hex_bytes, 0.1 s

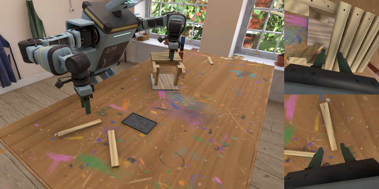R -240 460 665, 1 100 0, -54 1 84, 52. L 194 383 1135, 0 98 18, -1 -18 98, 38. Base. Camera 563, 1 50 86, 100 -2 0

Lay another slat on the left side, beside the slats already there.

8008008008008008008708018057E6800800800A79800800800
